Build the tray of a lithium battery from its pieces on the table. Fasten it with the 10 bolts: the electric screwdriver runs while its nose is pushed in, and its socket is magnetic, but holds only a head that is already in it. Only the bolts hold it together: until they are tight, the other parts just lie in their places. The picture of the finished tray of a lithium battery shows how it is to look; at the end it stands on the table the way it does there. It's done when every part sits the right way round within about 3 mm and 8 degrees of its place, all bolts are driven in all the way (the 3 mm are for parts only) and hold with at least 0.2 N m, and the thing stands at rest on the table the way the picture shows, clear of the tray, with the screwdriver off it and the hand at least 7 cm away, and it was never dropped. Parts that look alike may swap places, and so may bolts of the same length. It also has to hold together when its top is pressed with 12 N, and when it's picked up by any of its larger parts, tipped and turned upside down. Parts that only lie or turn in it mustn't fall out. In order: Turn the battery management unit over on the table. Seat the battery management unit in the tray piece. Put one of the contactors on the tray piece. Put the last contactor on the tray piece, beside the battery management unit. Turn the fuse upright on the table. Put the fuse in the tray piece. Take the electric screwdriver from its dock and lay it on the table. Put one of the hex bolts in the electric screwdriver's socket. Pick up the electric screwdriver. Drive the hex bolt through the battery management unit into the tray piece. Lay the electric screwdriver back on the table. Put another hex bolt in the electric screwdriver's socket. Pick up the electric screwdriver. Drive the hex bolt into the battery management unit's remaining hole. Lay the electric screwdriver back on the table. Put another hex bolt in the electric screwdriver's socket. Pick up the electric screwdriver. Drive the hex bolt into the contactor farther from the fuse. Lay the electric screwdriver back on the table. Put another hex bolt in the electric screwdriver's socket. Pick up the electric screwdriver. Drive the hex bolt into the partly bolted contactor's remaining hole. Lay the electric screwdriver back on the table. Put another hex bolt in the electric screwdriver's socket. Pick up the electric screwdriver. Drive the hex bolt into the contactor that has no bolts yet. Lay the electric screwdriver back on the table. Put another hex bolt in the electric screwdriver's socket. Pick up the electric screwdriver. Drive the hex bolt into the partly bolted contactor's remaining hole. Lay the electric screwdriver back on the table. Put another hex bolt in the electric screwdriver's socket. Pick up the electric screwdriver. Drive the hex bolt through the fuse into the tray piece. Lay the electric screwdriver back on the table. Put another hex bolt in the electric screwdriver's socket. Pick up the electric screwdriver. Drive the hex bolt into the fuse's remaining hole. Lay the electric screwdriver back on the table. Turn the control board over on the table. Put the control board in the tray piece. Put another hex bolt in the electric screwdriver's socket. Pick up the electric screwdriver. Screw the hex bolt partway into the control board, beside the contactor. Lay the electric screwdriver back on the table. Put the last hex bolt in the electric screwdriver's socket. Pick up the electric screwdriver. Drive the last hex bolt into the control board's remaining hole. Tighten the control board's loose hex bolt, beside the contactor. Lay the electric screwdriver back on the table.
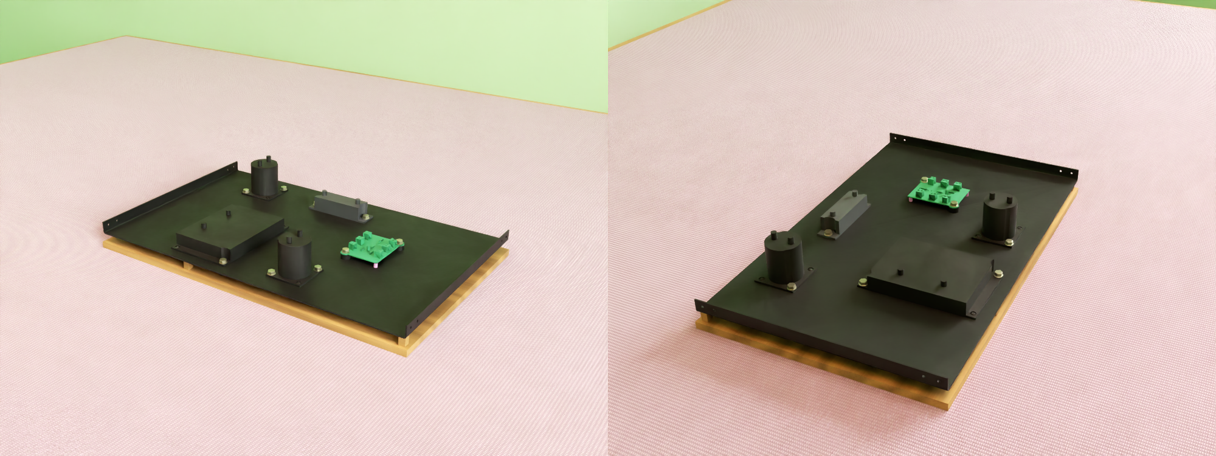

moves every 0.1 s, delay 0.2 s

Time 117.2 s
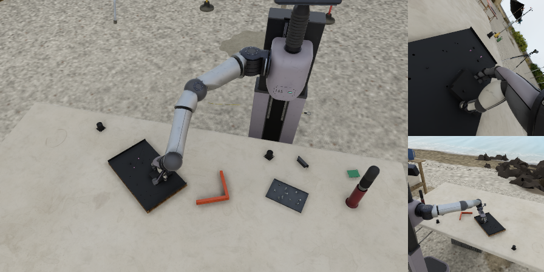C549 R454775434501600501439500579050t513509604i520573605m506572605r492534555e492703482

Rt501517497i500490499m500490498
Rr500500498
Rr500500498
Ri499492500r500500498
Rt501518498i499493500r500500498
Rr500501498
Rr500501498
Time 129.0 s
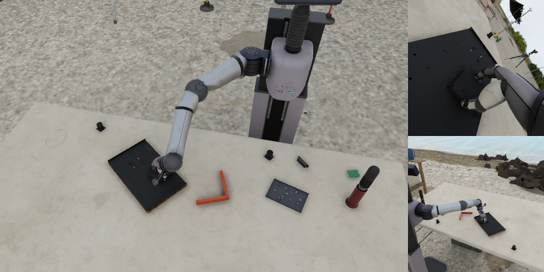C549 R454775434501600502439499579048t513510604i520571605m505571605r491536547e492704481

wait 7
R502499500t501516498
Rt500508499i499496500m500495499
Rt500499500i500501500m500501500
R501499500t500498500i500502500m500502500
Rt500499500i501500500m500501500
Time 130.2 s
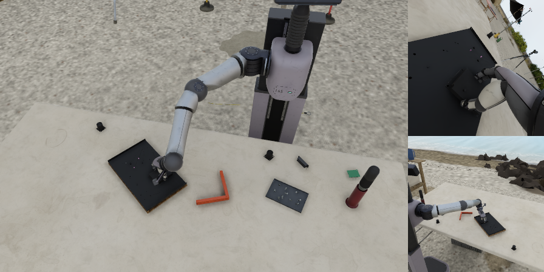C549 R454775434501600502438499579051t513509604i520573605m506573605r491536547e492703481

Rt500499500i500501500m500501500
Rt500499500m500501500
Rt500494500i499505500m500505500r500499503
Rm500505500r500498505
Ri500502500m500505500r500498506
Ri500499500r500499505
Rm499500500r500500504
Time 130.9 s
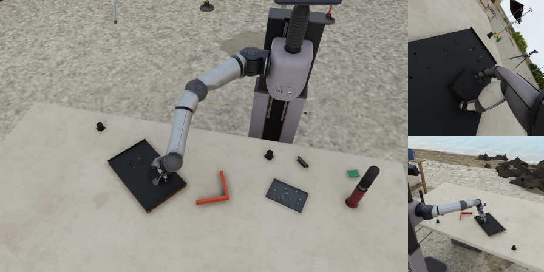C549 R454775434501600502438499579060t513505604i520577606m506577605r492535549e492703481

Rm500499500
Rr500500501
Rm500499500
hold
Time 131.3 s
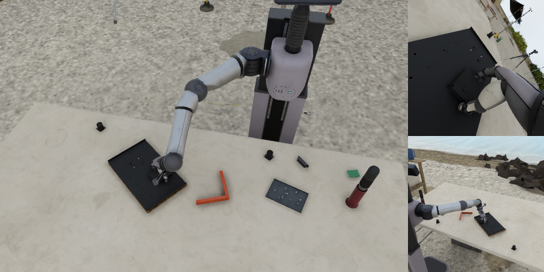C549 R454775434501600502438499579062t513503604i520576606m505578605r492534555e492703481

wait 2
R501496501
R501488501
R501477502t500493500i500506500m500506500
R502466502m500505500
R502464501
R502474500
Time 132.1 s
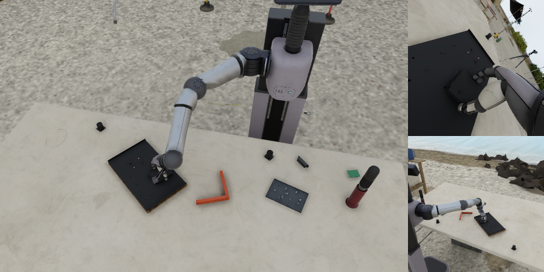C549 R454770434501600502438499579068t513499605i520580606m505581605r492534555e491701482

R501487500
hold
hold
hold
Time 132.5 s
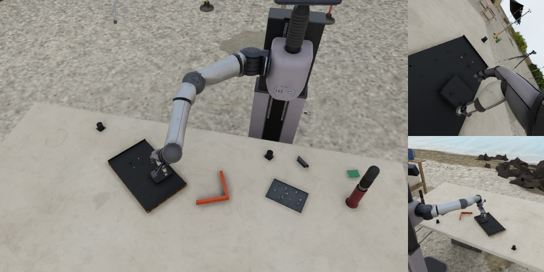C549 R455762434501600502438499579074t513496604i520582606m505583605r492534555e490697484

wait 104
B494504500
B482511500
B469519500
B459525500
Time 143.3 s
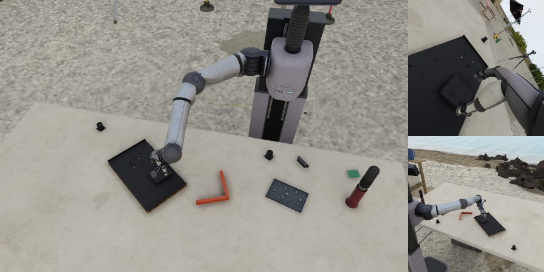C549 R456763435501600502438499579074t513496604i520582606m505583605r492534555e493697487

R503496503 B454528500
B454528500
B459525500
B468520500
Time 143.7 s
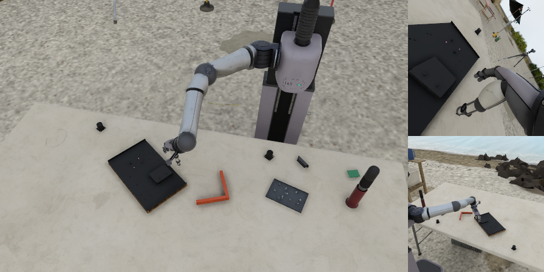C549 R471762451501600502438499579074t513496604i520582606m505583605r492534555e508697503

B481512500
hold
hold
hold
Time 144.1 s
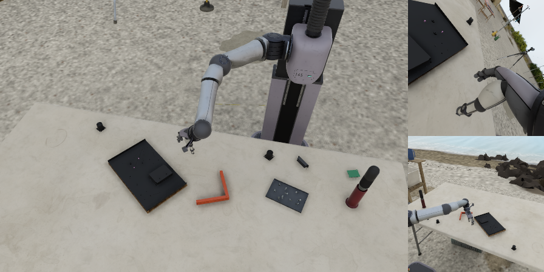C549 R482761462501600501438499579074t513496604i520582606m505583605r492534555e516697511

hold
hold
hold
hold
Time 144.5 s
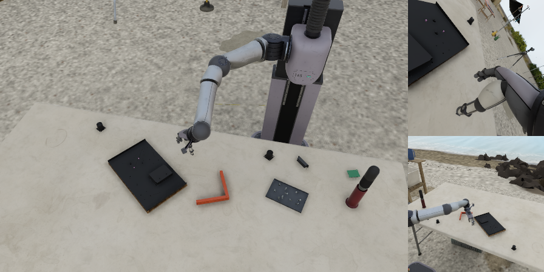C549 R480762460501600502438499579074t513496604i520582606m505583605r492534555e516697510

hold
hold
hold
hold
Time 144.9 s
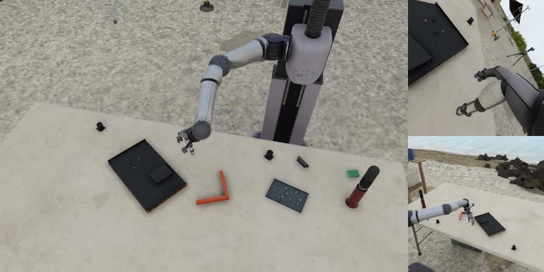C549 R481762460501600502438499579074t513496604i520582606m505583605r492534555e516697510

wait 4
R512498500500496500500t500509500i500492500m500492500
R530497500500490500500t500513500i500489500m500488500
R548496500500484500500i500489500m500488500
R557495500500481500500t500503500i500499500m500498500
R560495500500479500500t500516499i499492500m500492499r500500499
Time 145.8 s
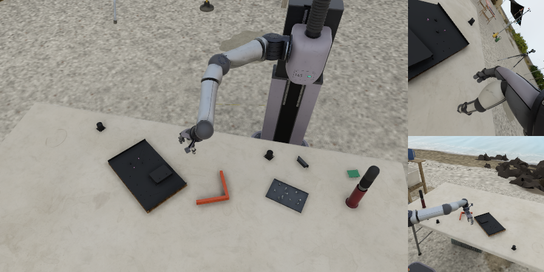C549 R486762460501600502433499574056t513505605i520574606m505574605r492534555e514694514

R559495499500479500500t502530494i499485498m500485497r500500497
R559495500500479499500t503539488i499479497m500480495
R558495500500480499500t499490501i501503500m500503501r500500502
R559495502500480499500
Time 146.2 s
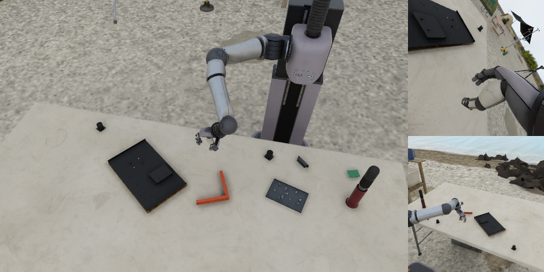C549 R506760460500600502417499556023t514526602i519562605m505562604r492534553e513691516

R559495502500480500500m500512503e505496492
R560495501500479500500i500505500
R559496500500479500500
R558495499500479499500
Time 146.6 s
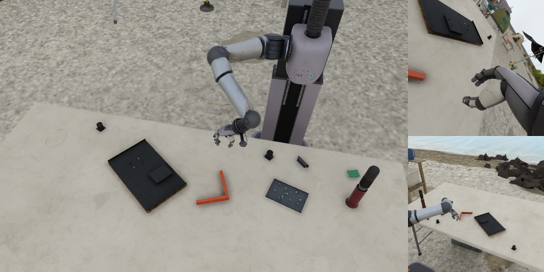C549 R526759461499600501406499534043t512512605i520568605m505568605r492534556e515689513

R555496500500480499500
R554496500500480499500
R554497500500479500500
R555497500500479500500e521498476
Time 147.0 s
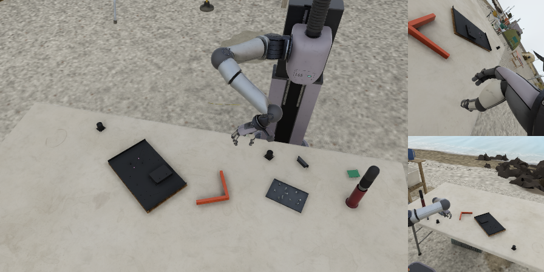C549 R545758461499600501400499509046t512510605i520569605m505568605r492534556e520686507

R557497501500479500500
R548498501500483499500
R530499501
hold
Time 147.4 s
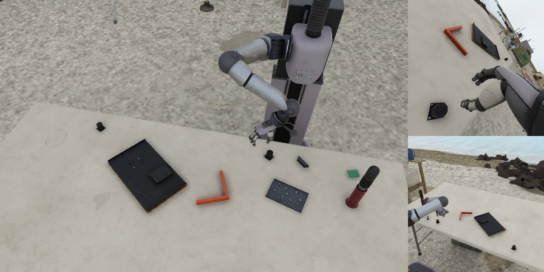C549 R564757461499600501401499484046t512510605i520569605m505568605r492534556e528685498

R503499501501499500500
hold
hold
hold
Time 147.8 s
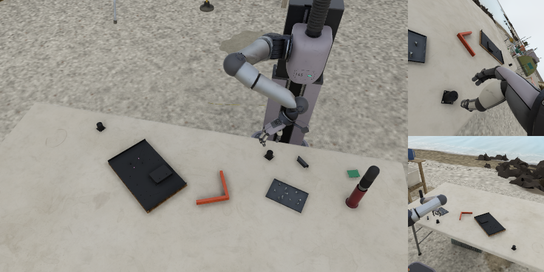C549 R568757461499600501402500479046t512510605i520569605m505568605r492534556e530685497

hold
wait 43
R502501500500504500500
R503506500500513500500e511497493
R504510500500521500500e518496488
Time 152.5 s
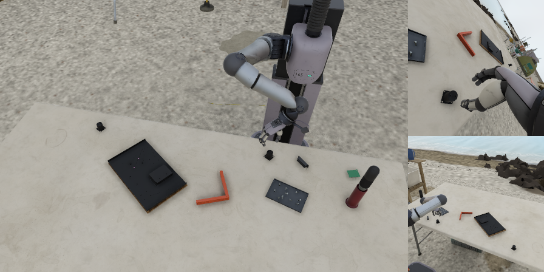C549 R569757461499600502402500480046t512510605i520569605m505568605r492534556e530685497

R504512500500527500500e521494486
R504512499499529501500
R504513498499529501500
R503513498500526500500
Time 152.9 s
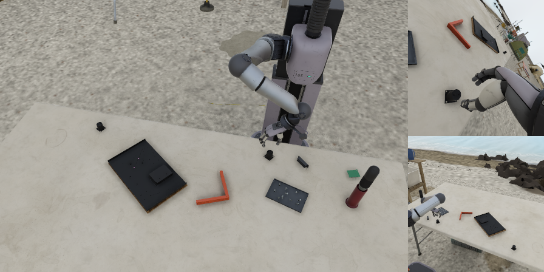C549 R570761461500600502400500508046t512510605i520569605m505568605r492534556e536684492

R502508499
R502503500500508500500
hold
hold
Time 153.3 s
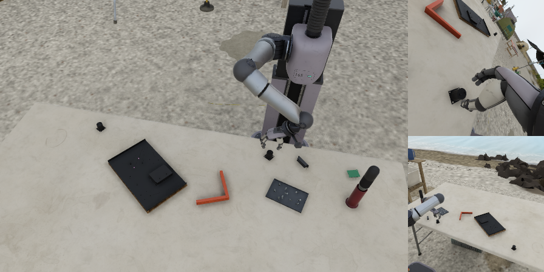C549 R571764460500600502405499530046t512510605i520569605m505568605r492534556e539687490

hold
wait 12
R500504500
R499513501500499500500
R499521501
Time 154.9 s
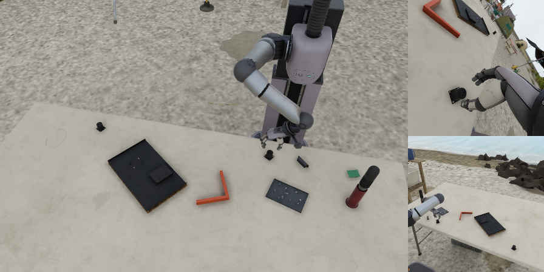C549 R571764460500600501405499531046t512510605i520569605m505568605r492534556e539687490

R500523500
R501521500
R501517501
R502513501
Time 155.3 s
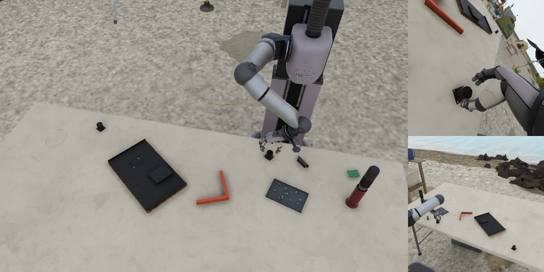C549 R571772460500600502405499530046t512510605i520569605m505568605r492534556e540691488

R502507501
hold
hold
hold
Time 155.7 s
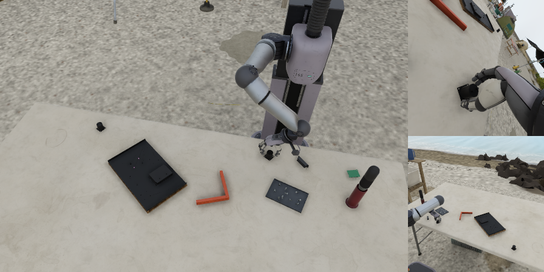C549 R571775460500600502405499530046t512510605i520569605m505568605r492534556e541693488

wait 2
Rt501505500i500495500m500495500
hold
Rt500505500i500495500m500495500
Rt500505500i500495500m500495500
Rt500505500i500495500m500495500
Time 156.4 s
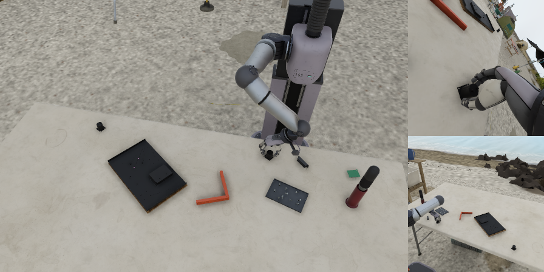C549 R571775460500600502405499530038t513514605i520564605m505564605r492534556e541693488

Rt500505500i500495500m500495500
Rt500505500i500495500m500495500
Rt500505500i500495500m500495500
Rt500506500i500495500m500495500
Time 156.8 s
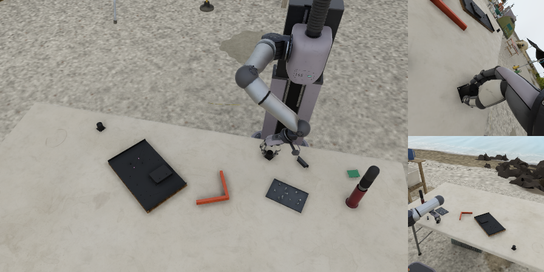C549 R571775460500600502405499530026t513519605i520558605m505558605r492534556e541693488

Rt500501500i500495500m500499500
Rt500505499i500498499m500498499r500500499
Rt501509497i499497498m500496498r500500498
Rt501513497i499496499m500495498
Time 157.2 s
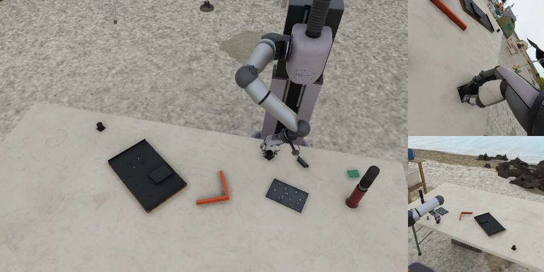C549 R571775460500600502405499530023t513520605i520555606m505556606r492534556e541693488

Rr500500497
Ri499494499m500494498
Rr500500498
Rr500500498
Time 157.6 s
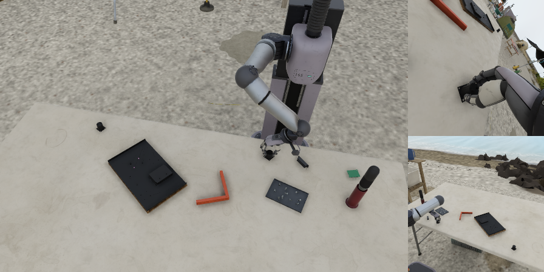C549 R571775460500600502405499530021t513522605i520556606m505556605r492534553e541693488

Rr500500498
Rr500500498
Rr500500498
Rr500501498
Rr500501498
Rr500501498
hold
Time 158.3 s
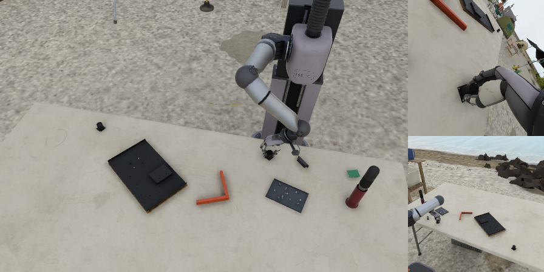C549 R571775460500600502405499530021t513522605i520555606m505555605r492535549e541693488

Rr500501499
R501497501
R501490501
R501482501
R501474501
R500468501
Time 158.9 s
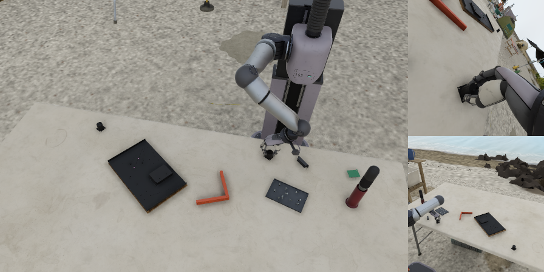C549 R571773460500600502405499530021t513522605i520555606m505555605r492536547e540692488

R500461501e497474508
R500464501e500471508
R500476501
R500489501
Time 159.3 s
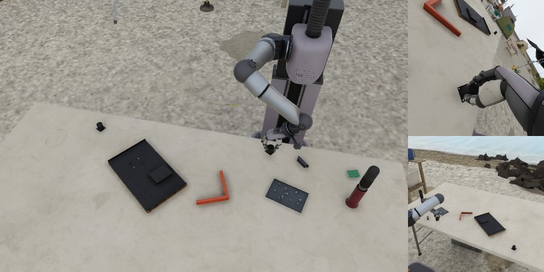C549 R571762460500600501405500530021t513522605i520555606m505555605r492536547e539684491

hold
hold
R501499500
hold
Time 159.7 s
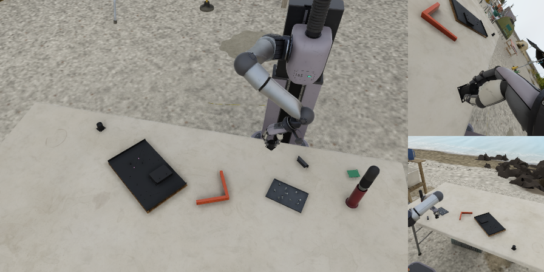C549 R571758461500600502405499530021t513522605i520555606m505555605r492536547e539681491

hold
B500498500
B501490500
Rm500495498 B503480500
B504469500
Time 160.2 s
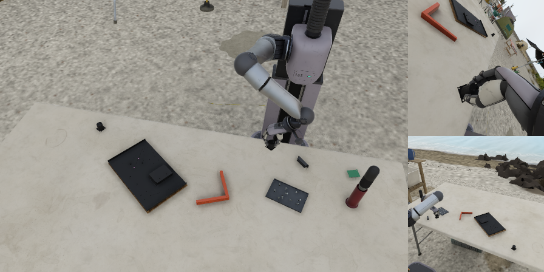C549 R570758461499600502405499530021t513522605i520555606m505555605r492536547e538681492

B505460499
B506452499
B507446499
B508440499
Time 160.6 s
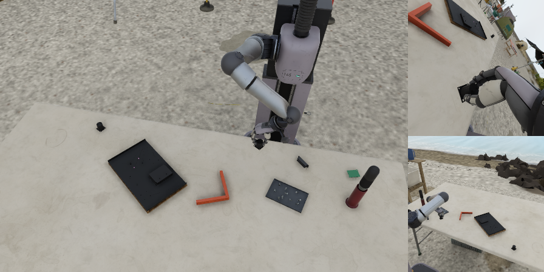C549 R555758462500600502405499530021t513522605i520555606m506555605r492536547e526681493

B509436499
B509435499
B508435499
B508436499
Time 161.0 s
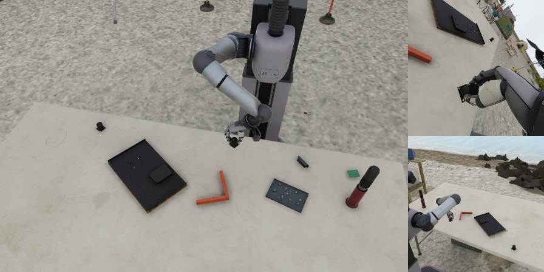C549 R524758465500600502405499531021t513522605i520555606m506555605r492536547e493681496

B508439500
B508445500
B507451499
B505459499
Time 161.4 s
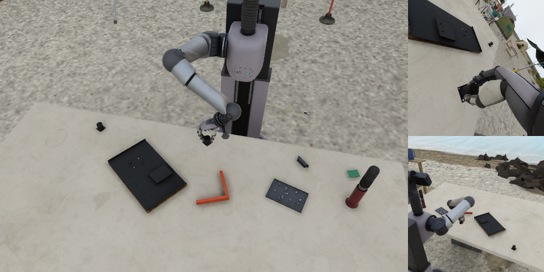C549 R497758469500600501405500531021t513522605i520555606m506555605r492536547e466681500

B504468500
B503478500
B502488500
hold
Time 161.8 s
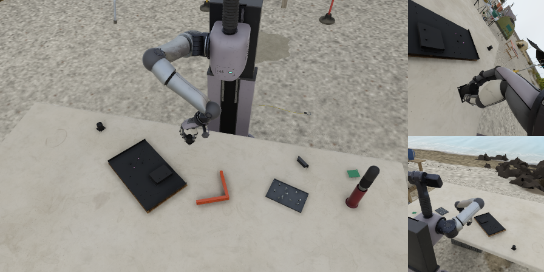C549 R482758470500600501405500531021t513522605i520555606m506555605r492536547e451681501

hold
hold
hold
hold
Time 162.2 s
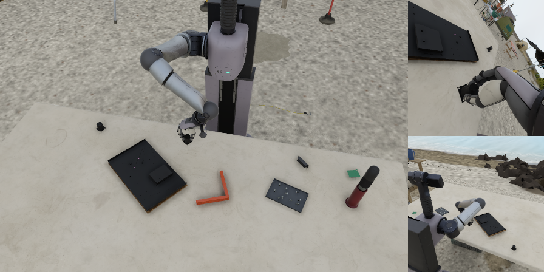C549 R482758470500600502405499531021t513522605i520555606m506555605r492536547e450681501

hold
hold
hold
hold
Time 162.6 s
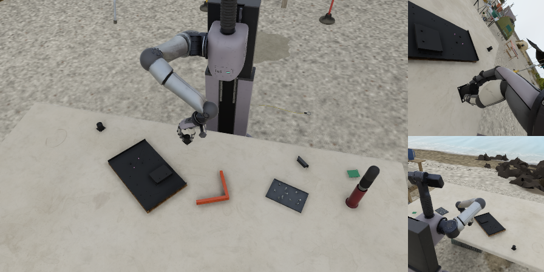C549 R481758470500600502405499531021t513522605i520555606m506555605r492536547e450681501

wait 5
R498499497500497500500
R488499482500487500500
R477500466500476500500
R470500456500468500500
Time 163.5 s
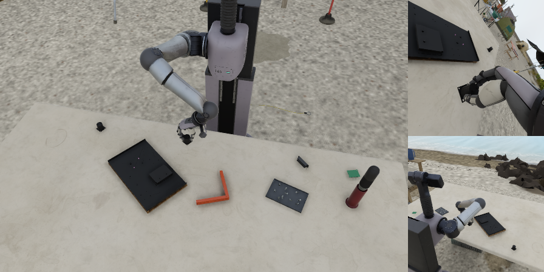C549 R480758468500600502404500526021t513522605i520555606m506555605r492536547e450681502

R468499453500465500500
R467497452499464501500
R467496452499463501500
R466497451499463501500
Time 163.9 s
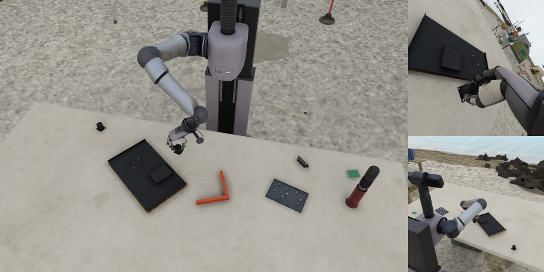C549 R469758453500600502401500488021t513522605i520555606m506555605r492536547e446680504

R466498451499463500500
R466499451499464500500
R467499451499464500500
R466498451499464500500m499495499
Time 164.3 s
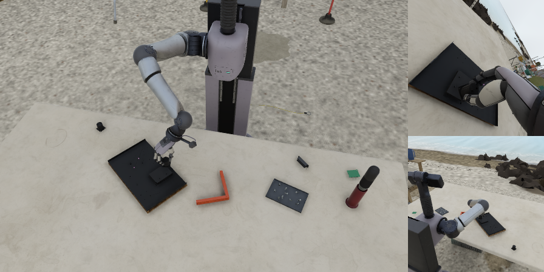C549 R456758436500600502415501447021t513522605i520555606m506555605r492536547e442682507

R466497450499464500500
R466497452499463500500t501511497
R470497457498466500500
R479498471498477501500
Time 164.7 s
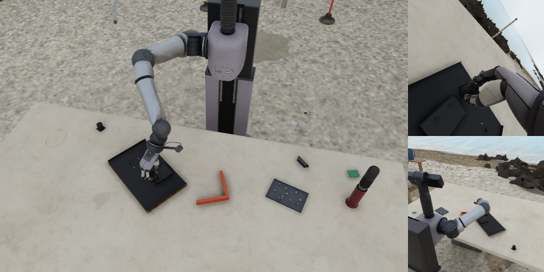C549 R444758419500600502445502417021t513522605i520555606m505555606r492536547e441688506

hold
hold
R501498499499499500500
R501498500
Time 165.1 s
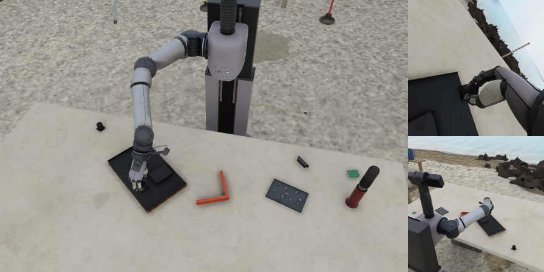C549 R438758411499600501463501407021t513522605i520555606m505555606r492536547e442693504

hold
R501499501499500500500
Rt500510497
hold
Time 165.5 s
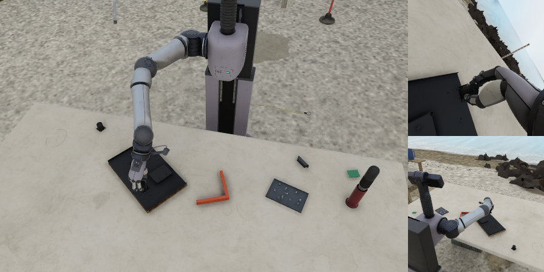C549 R438758411500600500463500407021t513522605i520555606m505555606r492536547e442693504

hold
hold
Rt501510498
hold
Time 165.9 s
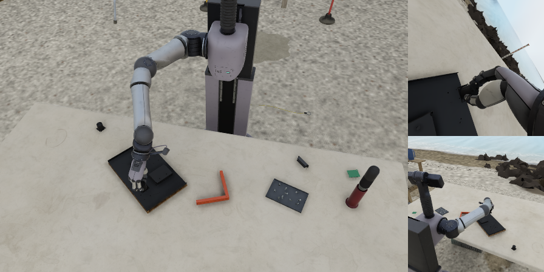C549 R438758411500600500463500407021t512522604i520555606m505555606r492536547e442693504

hold
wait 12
Rm500495498
hold
hold
